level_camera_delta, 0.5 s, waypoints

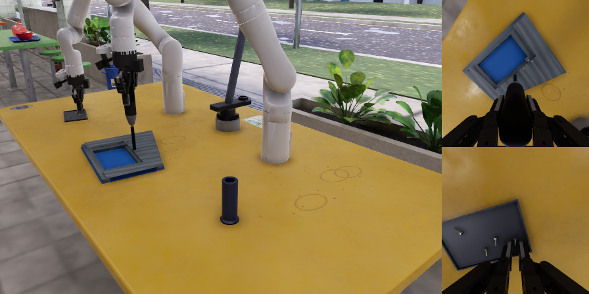R -648 503 1675, 0 100 1, -11 -1 99, 10. L -298 326 1190, 0 100 1, 18 -1 98, 37. Camera 536, 0 39 92, 100 0 0

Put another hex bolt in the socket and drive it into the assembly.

R500507500 L501506500500500501463
